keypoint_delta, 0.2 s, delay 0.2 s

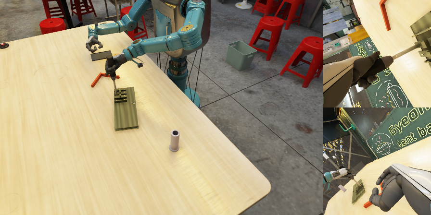R -397 703 1226, 75 20 -63, -65 4 -76, 4, tips 18 33 106, 18 60 108, 6 44 74. L -271 647 867, -34 37 -87, 92 -6 -38, 0, tips 66 -96 78, 21 -31 71, 5 -29 59. Base. Camera 833, 0 71 71, 100 -1 0

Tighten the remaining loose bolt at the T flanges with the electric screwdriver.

R500500500t500500500i500499500m500500499 L491522552502441484502447483t498500502i500500494m500494498 B500500500
